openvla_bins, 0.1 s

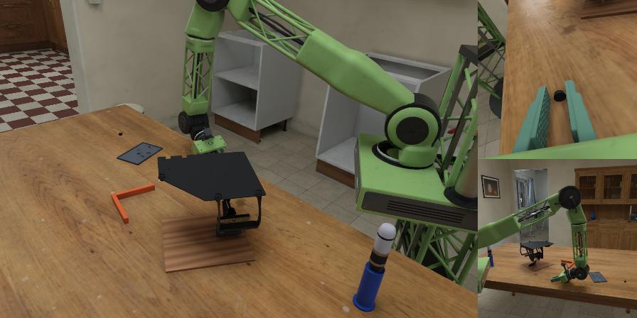R -51 46 1219, 49 77 -41, -82 24 -52, 22. Base. Camera 643, 5 -87 -48

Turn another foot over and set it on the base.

128 125 126 129 127 129 55 128 128 128
